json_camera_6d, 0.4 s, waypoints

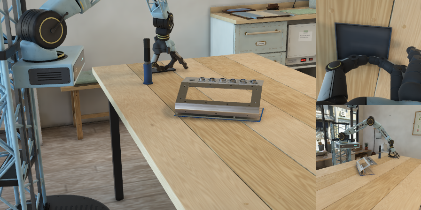R 35 -188 2436, 3 83 56, 92 -24 30, 0, tips 0 -13 158, 30 110 168, 0 9 160, -30 110 168. Camera 579, -3 -95 -31
{"arm": {"position": [0.035, -0.188, 2.436], "rotation": [-0.384, -0.502, 0.775, 0.923, -0.239, 0.303], "gripper": 0.000, "thumb": [0.000, -0.013, 0.158], "index": [0.030, 0.110, 0.168], "middle": [0.000, 0.009, 0.160], "ring": [-0.030, 0.110, 0.168]}}

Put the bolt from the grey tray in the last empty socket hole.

{"arm": {"position": [0.035, -0.189, 2.434], "rotation": [-0.385, -0.502, 0.775, 0.922, -0.240, 0.302], "gripper": 0.000, "thumb": [0.000, -0.012, 0.157], "index": [0.030, 0.110, 0.167], "middle": [0.000, 0.008, 0.159], "ring": [-0.030, 0.110, 0.168]}}
